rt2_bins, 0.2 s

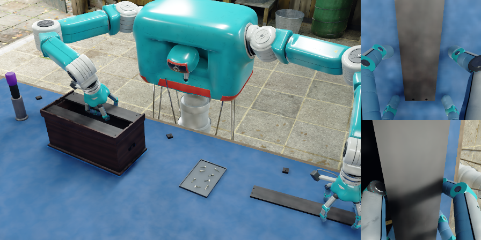R 392 -165 116, -40 2 -92, -60 75 28, 37, tips 0 -26 122, 25 0 123, 0 25 123, -27 0 122. L 413 627 16, 0 0 -100, -66 -75 0, 97, tips 0 55 123, 55 0 123, 0 -55 123, -55 0 123. Base. Camera 1286 546 837, -75 -36 -56, -43 90 0

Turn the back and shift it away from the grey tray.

0 128 128 128 128 128 128 79 128 113 128 144 128 128 128 144 128 112 128 128 128 128 125 128 128 128 57 128 128 128 128 128 128 128 128 128 128 128 128 128 128 128
